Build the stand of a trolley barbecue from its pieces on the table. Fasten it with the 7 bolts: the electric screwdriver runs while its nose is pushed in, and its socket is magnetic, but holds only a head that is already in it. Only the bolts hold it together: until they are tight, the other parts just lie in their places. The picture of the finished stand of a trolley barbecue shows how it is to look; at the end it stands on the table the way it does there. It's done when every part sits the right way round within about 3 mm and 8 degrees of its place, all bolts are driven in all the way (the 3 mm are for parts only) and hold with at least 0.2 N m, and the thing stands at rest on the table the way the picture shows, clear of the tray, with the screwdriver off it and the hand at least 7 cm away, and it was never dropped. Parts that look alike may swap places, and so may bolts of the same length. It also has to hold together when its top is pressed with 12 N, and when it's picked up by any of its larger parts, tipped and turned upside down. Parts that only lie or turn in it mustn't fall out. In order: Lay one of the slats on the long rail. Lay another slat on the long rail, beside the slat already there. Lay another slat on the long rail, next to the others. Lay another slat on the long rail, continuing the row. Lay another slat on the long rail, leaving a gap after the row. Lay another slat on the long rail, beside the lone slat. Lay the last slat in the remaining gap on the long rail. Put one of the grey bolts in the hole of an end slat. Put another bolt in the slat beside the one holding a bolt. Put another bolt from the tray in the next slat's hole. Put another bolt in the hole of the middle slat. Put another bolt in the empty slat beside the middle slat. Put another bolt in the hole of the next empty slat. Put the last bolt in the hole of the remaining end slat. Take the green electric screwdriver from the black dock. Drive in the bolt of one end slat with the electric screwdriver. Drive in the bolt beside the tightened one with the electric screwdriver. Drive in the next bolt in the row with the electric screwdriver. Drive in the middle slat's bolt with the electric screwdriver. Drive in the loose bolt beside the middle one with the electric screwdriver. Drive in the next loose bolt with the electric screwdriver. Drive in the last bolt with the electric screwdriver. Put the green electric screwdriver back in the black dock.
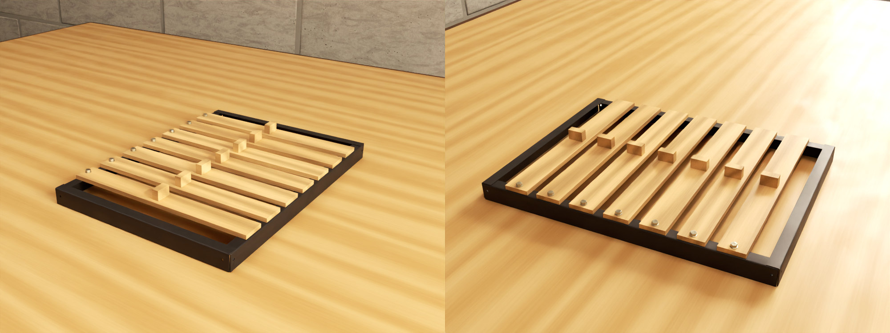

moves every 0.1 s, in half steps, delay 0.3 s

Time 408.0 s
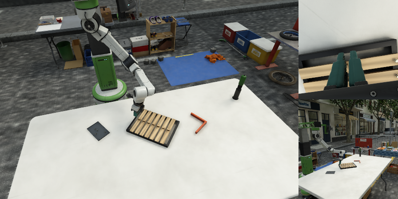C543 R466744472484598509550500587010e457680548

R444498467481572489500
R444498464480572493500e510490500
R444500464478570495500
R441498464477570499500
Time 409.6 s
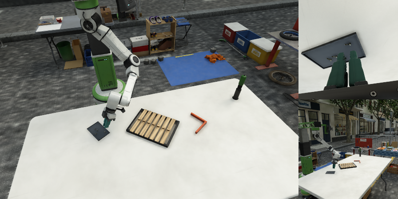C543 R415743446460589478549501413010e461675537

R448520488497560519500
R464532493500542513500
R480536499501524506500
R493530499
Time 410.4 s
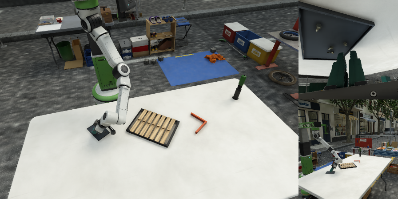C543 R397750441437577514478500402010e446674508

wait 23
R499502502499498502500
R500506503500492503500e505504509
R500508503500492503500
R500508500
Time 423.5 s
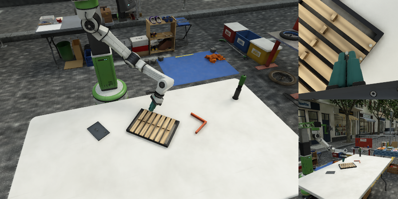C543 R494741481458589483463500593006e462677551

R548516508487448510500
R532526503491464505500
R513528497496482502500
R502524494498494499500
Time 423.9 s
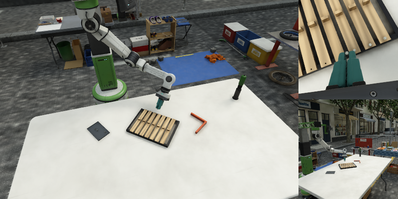C543 R509741485465580451419500559006e461678556

R498518493
R497512495
R498506499
hold
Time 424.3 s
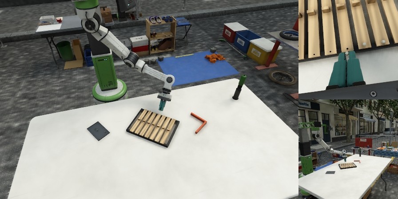C543 R513747485472576442410500544006e459679555

hold
hold
hold
hold
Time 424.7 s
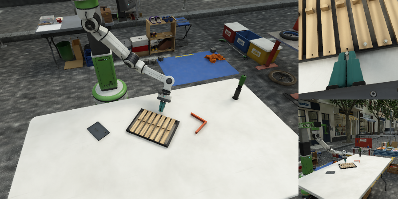C543 R513749484472577442410500544006e459679555

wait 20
R498500499
R498500496
R496500492
R496500492
R495502491
R496502492
R496504492
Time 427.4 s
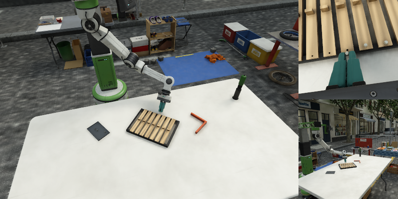C543 R512749483472577442410500544006e459679554

R497504495
R497504497
R498502499
R498502499
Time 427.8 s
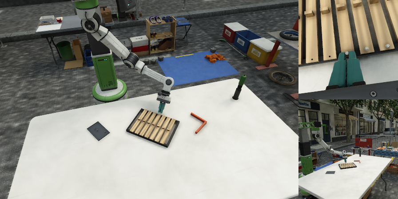C543 R512749482472577442410500544006e459679553

R498502499
R500502500
R500502500
hold
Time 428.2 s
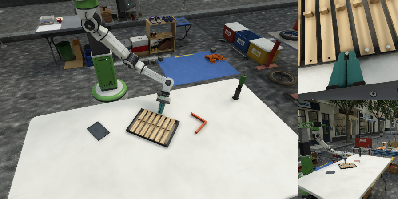C543 R511750481472577442410500544006e459680553

R500502500
hold
hold
R500500500
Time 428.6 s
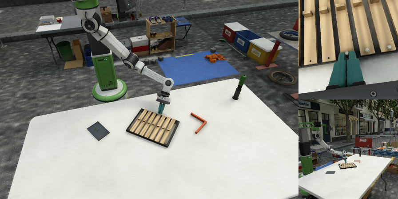C543 R511751481472577442410500544006e459679553

R500502500
hold
R500502500
hold
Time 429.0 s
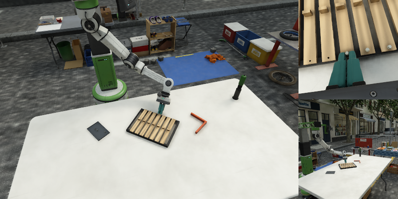C543 R511751481472577442410500544006e459679552

R500502500
R500504500
hold
hold
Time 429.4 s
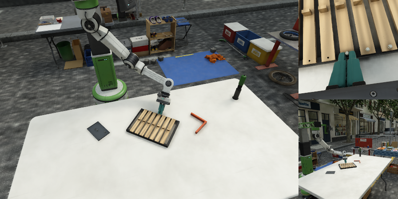C543 R511752481472577442410500544006e459679552

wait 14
R497502500500500500514
R497502500500500500504
hold
hold
hold
hold
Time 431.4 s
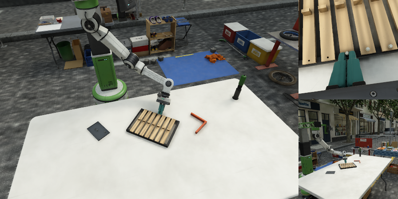C543 R511752481472576442410500544006e459679552

hold
hold
hold
hold
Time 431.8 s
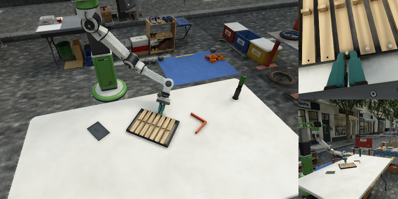C543 R511752481472576442410500544010e459679552

hold
hold
hold
hold
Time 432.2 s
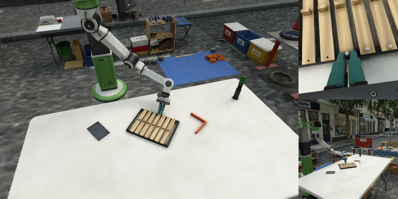C543 R511752481472576442410500544010e459679552

hold
hold
hold
hold
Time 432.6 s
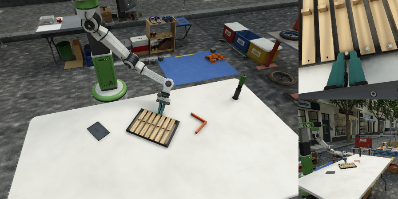C543 R511752481472576442410500544010e459679552

hold
hold
hold
hold
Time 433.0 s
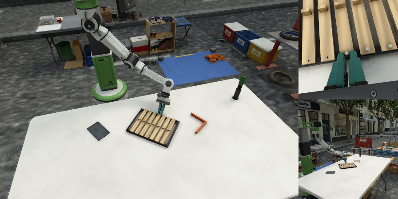C543 R511752481472576442410500544010e459679552

hold
hold
hold
hold
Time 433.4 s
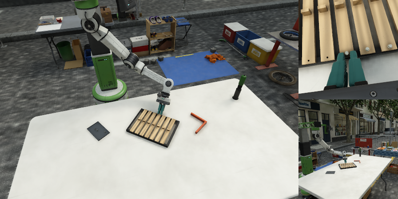C543 R511752481472576442410500544010e459679552

hold
hold
hold
hold
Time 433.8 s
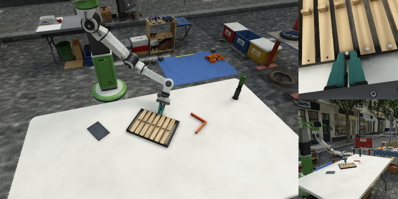C543 R511752481472576442410500544010e459679552

hold
hold
hold
hold
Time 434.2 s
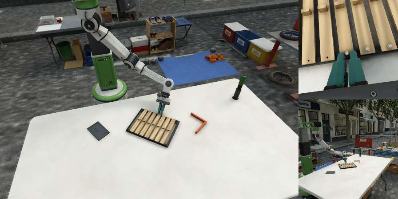C543 R511752481472576442410500544010e459679552

hold
hold
hold
hold
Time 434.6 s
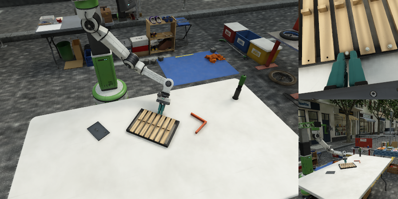C543 R511752481472576442410500544010e459679552

hold
hold
hold
hold
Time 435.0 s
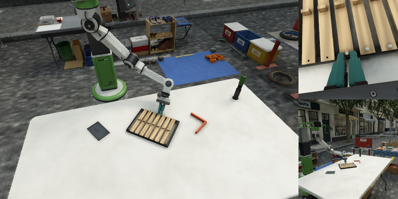C543 R511752481472576442410500544010e459679552

hold
hold
hold
hold
hold
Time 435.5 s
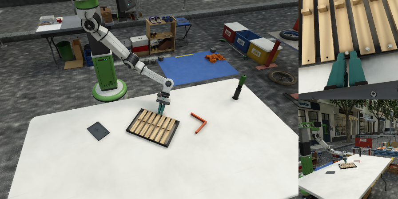C543 R511752481472576442410500544010e459679552

hold
hold
hold
hold
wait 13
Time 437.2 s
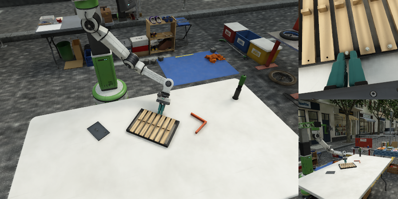C543 R511752481472576442410500544010e459679552

hold
hold
hold
hold
hold
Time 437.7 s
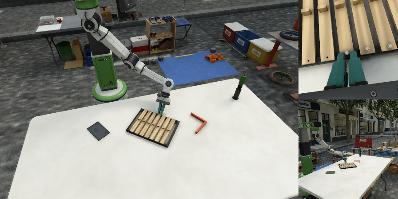C543 R511752481472576442410500544010e459679552

hold
hold
hold
hold
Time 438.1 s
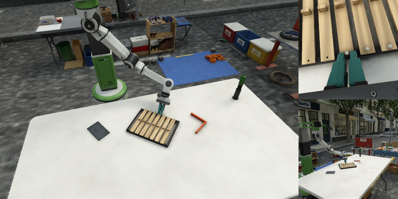C543 R511752481472576442410500544010e459679552

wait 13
R500498500
R500486500
R500468500
R500444500
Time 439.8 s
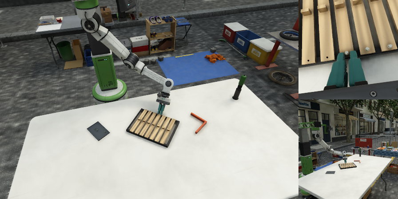C543 R511752481472576442410500544010e459679552

R499432502
R499442502e498504522
R499464502
R500484500
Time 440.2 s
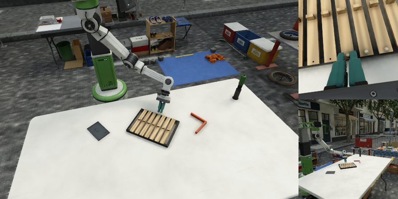C543 R511746481472577442410500544010e458681554

hold
hold
hold
hold
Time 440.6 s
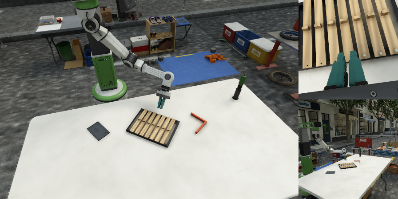C543 R511737481472577442410500544010e457681557

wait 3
R500498500
R500490500e500492500
R500476500e500476500
R499462502e500460500
R499454502e500450500
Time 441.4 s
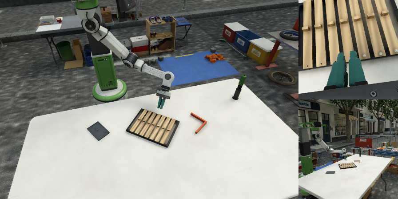C543 R511737481472576442410500544010e457681557

R500452500e500450500
R500460500e501458498
R500474500
hold
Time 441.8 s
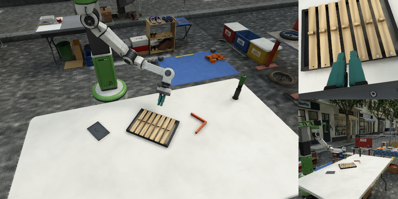C543 R511730481472576442410500544010e457674558

hold
hold
hold
hold
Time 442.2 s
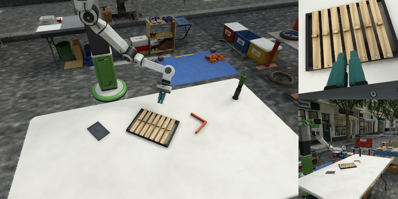C543 R511724481472576442410500544010e457669558

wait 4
B504502500
B511505500
B518509500
B525512500
B530513500
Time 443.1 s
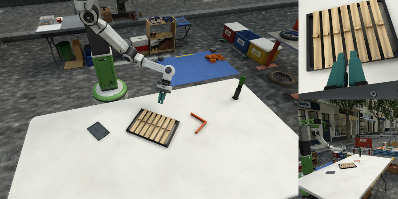C543 R512724480472576442410500544010e458669557

B533515500
B536517500
B537518500
B537517500
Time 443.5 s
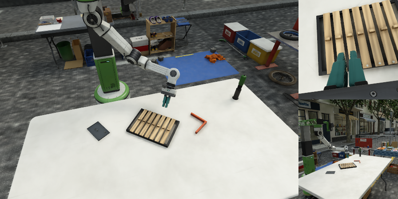C543 R520724470472576442410500544010e465669548

B535516500
B531515500
B526512500
B519509500
